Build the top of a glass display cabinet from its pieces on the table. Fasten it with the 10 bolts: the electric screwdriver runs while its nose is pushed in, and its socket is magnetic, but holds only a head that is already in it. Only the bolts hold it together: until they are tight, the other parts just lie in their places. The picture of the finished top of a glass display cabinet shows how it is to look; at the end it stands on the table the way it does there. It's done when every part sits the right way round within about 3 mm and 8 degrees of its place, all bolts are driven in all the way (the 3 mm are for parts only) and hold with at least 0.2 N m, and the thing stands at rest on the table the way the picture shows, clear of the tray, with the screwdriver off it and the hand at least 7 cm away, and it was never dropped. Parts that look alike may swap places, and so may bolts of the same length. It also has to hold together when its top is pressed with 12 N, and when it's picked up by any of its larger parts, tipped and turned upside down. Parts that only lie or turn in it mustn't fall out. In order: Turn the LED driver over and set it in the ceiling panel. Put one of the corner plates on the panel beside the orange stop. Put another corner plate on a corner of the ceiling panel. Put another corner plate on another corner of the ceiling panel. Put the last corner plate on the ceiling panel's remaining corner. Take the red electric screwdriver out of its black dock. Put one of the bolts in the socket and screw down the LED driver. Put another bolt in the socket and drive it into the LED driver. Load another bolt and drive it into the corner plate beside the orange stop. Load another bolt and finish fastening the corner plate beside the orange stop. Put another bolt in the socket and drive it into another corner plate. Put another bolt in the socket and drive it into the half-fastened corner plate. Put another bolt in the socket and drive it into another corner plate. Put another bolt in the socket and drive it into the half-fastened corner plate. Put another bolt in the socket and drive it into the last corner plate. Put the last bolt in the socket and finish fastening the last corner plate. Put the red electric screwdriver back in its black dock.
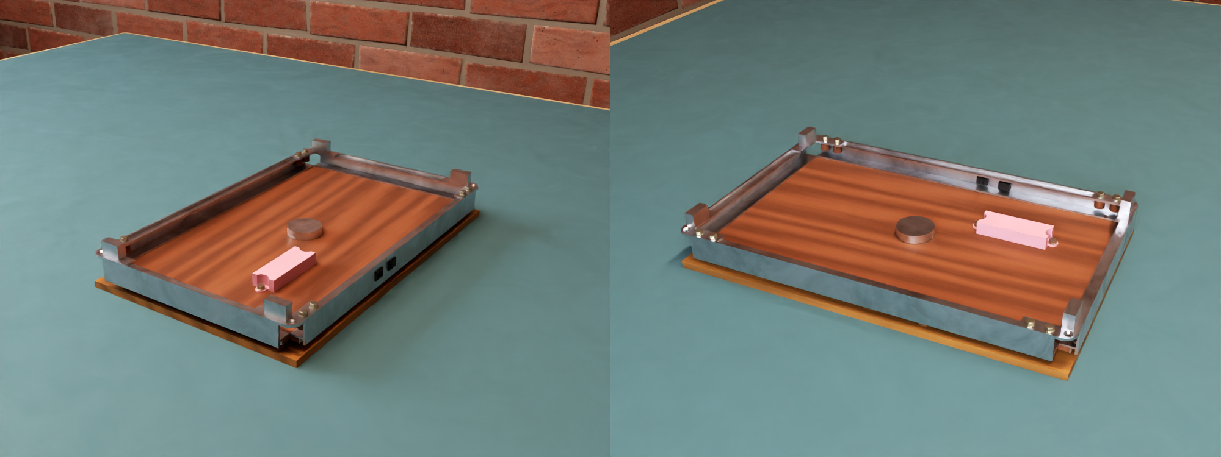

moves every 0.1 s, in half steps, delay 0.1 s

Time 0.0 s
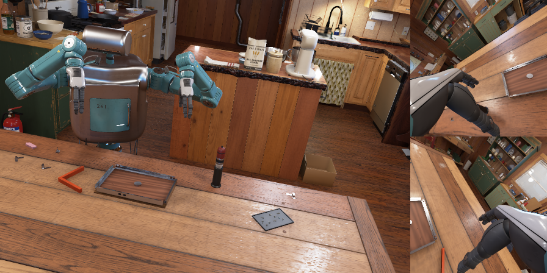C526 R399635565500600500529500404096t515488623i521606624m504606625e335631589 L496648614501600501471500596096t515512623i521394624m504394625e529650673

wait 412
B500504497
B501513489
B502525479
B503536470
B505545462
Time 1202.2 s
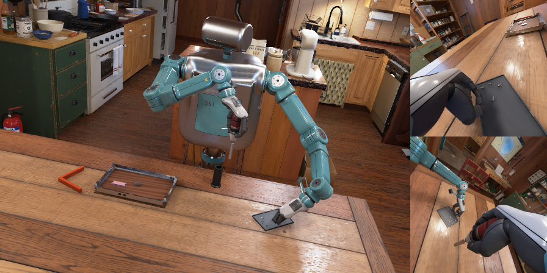C526 R548641556496600501571504429025t516525624i524566625m506566624e470627586 L603723531479594526578501562000t517460606i519449608m506456564e642659598

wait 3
L499502501
L496504504
L494506505
L494506505500502500500
L494506505
L494508505
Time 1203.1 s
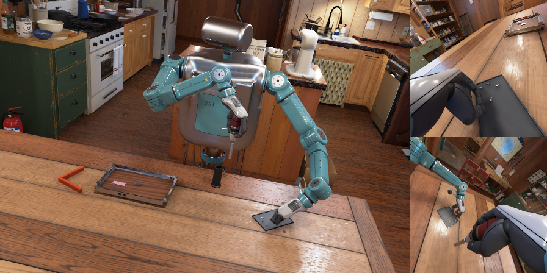C526 R548641556496600501571504429025t516525624i524566625m506566624e470627586 L601724533479594526579501562000t517460606i519449608m506456564e642660599

L496510504500502500500
L496510504
L497508503
Rt502533487 L498508504
L500508503
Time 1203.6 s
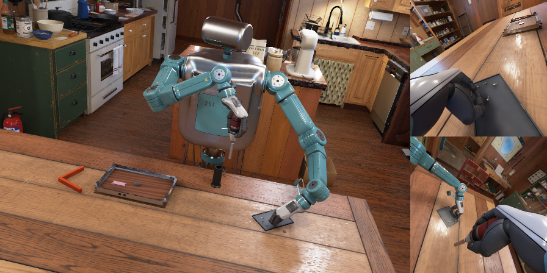C526 R548641555496600501571504429025t516525624i524566625m506566624e470627586 L600727533479594526579501561000t517460606i519449608m506456564e641661599

L499508501
L499506501
hold
Ri497486495 L500502500
L500504500
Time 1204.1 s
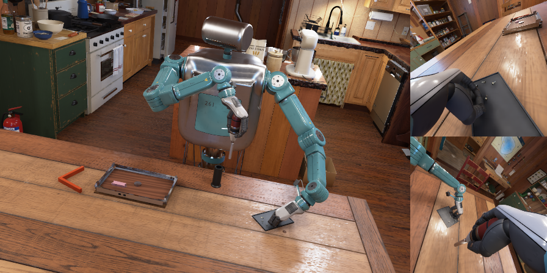C526 R548641556496600501571504429025t515525624i524566625m506566624e470627586 L600728534479594526579501561000t517460606i519449608m506456564e640661599

hold
Ri498486496 L500500500
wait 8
L497498503
L495496507
L492496512
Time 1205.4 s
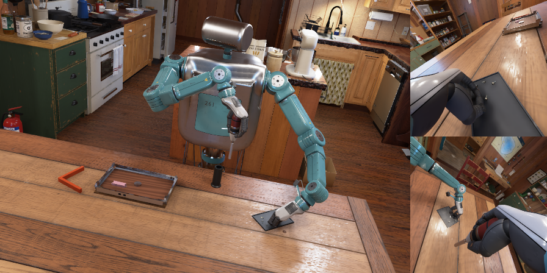C526 R548641555496600501571504429025t515525624i523566625m505566624e470627586 L600728534479594526579501561000t517460606i519449608m506456564e641661600

L491498514
L488498514
L489500515
L489500515
Rt502533487 L491500514
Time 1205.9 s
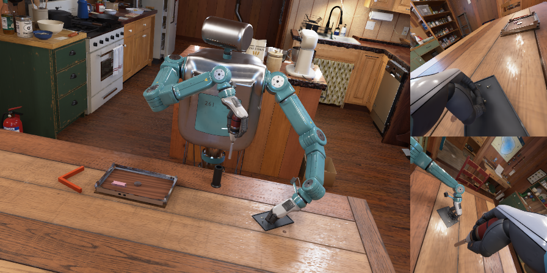C526 R548641555496600501571504429025t515525624i523566625m505566624e470627586 L597728538479594526579500561000t517460606i519449608m506456564e643662603

L489500515
L489500515
L494498508
hold
L504492496t501498498i500501498m500500501
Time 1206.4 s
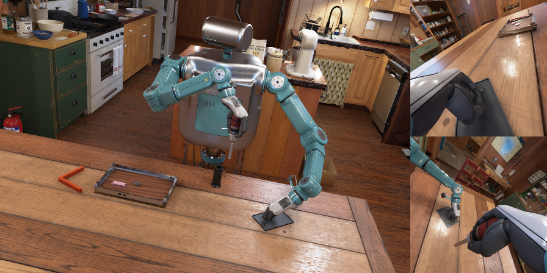C526 R548641556496600501571504429025t515525624i523566625m505566624e470627586 L595728541479594526579501561000t517460606i519449608m506456564e645662605

L512482489t501502499i500496499m500501505
L518478487501502499500t500505500i499492500m500503506
L518484487503502497500t500505501i499492501m500500507
L510490491i499495501
L502494496m500499504
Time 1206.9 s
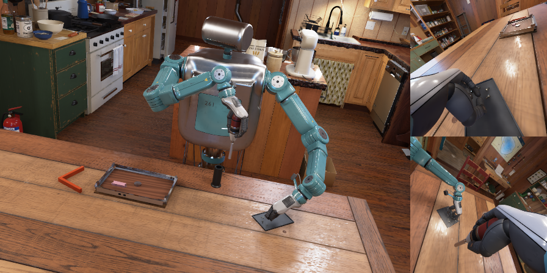C526 R548641556496600501571504429025t515525624i523566625m505566624e470627586 L598724538481594527580499560000t518464606i518441608m506457572e645660603

L499494499t500501500
hold
L500500500
hold
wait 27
Rm501487494
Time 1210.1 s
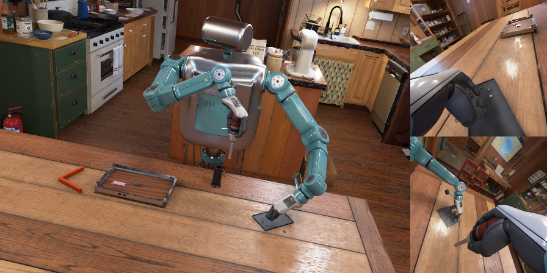C526 R548641556496600501571504429025t515525624i523566625m505566624e470627586 L598723538481594527580499560002t517466606i518440608m506457574e645660603

hold
hold
Rm499487495
hold
hold
